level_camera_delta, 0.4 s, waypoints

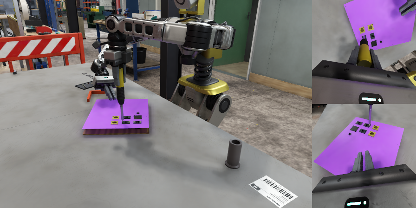R -207 411 1050, 44 54 -72, -80 -14 -59, 9. L -138 274 873, 0 100 0, 45 0 89, 30. Base. Camera 485, 0 39 92, 100 0 0

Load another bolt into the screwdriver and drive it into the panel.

R440500580510484536501 L498502500500500500490 B500500500
